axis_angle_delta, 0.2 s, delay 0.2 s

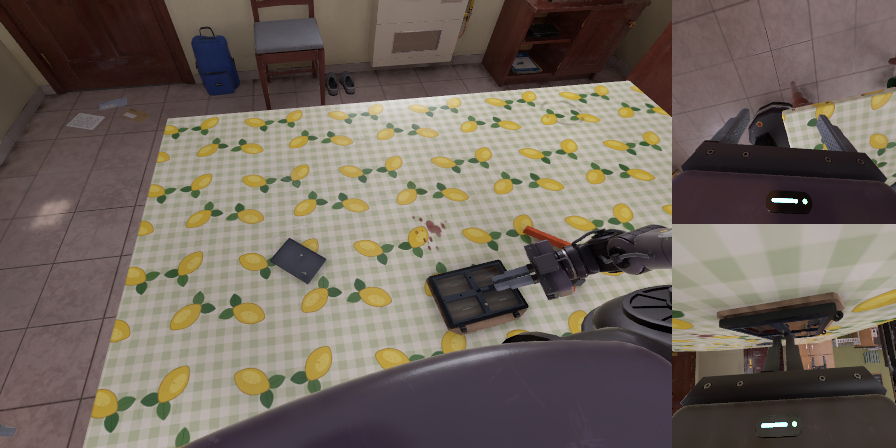R 278 -468 40, 23 81 -54, -96 27 0, 6. L 263 458 132, 0 0 -100, 86 -51 1, 98. Base. Head -20 55. Camera 120 -25 698, 54 -20 -82, -34 -94 0

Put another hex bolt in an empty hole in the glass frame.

right position: 0.1 0.2 -0.2; rotation: -0.35 0.94 0.06 0.2; gripper: 0.3
left position: 0.0 0.0 0.0
base: 0.0 0.0 0.0
